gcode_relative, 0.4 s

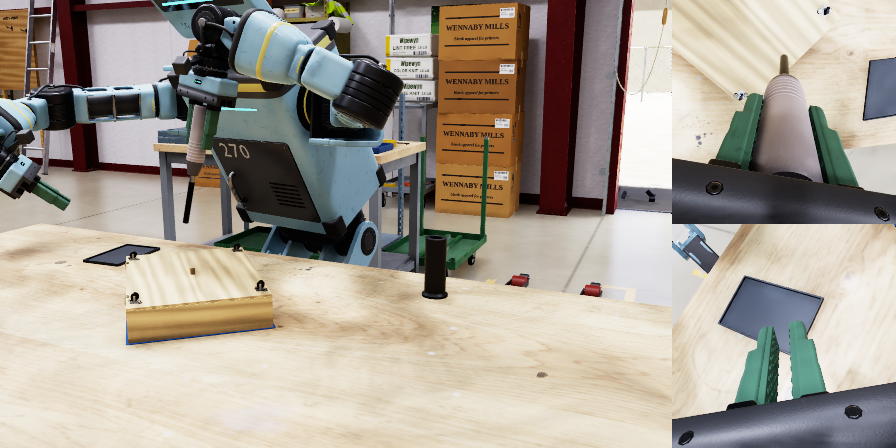R 506 -165 899, -65 42 -63, 62 77 -13, 11. L 416 172 1041, 12 -18 -98, -3 -98 17, 33. Base. Camera 1254 1145 1168, -77 -60 -22, -61 79 -1

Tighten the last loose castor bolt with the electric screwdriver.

T2 G91 G1 X19.6 Y47.9 Z-3.5 A2.9 B1.4 C0.2 S0.6
